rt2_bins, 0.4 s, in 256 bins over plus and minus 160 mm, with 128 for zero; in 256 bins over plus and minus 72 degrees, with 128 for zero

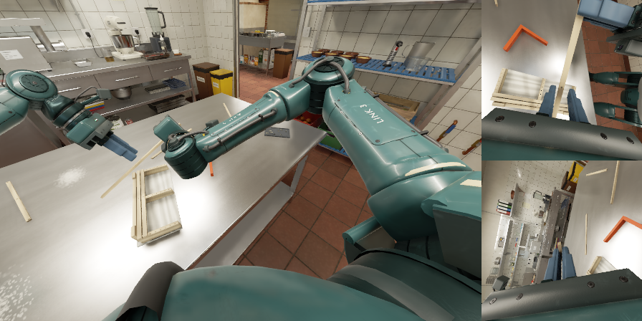R 555 -26 283, 97 4 -22, -17 -52 -84, 5. L 547 107 241, -17 -52 -84, -97 -4 22, 24. Base. Head -24 42. Camera 106 -34 528, 68 -30 -67, -40 -91 0

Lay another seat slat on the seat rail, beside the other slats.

0 128 128 128 128 128 128 255 128 109 124 128 128 128 200 128 128 128 128 128
